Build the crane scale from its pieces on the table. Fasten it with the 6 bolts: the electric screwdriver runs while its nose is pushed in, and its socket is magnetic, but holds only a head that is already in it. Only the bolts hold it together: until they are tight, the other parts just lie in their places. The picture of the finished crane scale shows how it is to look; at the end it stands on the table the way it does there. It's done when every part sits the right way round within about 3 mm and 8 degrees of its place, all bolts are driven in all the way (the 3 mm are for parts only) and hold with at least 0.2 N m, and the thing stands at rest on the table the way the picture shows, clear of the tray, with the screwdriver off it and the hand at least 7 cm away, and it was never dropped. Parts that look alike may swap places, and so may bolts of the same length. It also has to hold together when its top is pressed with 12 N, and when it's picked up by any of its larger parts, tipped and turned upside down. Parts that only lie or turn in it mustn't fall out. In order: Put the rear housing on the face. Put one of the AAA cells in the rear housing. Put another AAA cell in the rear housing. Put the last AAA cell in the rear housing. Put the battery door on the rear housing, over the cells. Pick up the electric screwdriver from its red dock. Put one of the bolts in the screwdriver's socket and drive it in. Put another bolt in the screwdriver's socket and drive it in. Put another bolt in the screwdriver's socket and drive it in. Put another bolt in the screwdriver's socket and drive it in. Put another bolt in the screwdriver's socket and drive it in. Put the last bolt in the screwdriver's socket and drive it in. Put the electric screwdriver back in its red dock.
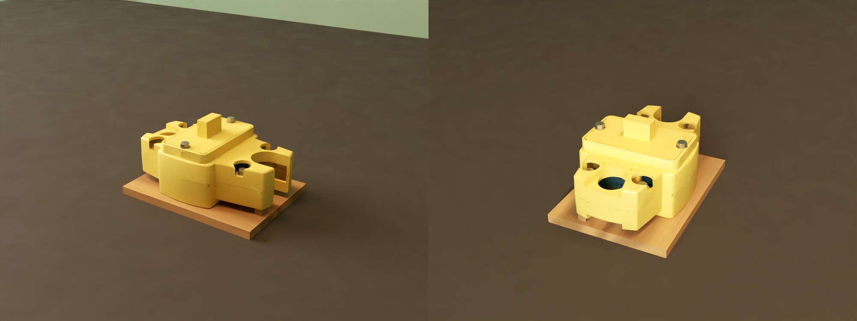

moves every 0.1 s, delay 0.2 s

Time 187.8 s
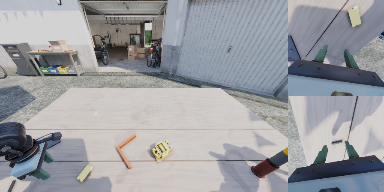C535 R682630298500600500468500595055e645555233 L396621290500600500548500413054e354551225

L449505489500499501504
L450507490e500496478
Re500498501 L452509490
L458510490500500500497e501499487
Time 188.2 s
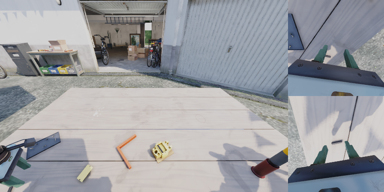C535 R682630298500600500468500595055e645555233 L374623286500600500549500413058e354548213

Re500498501 L464511492
L477512495e500503497
L488508498
L496507499
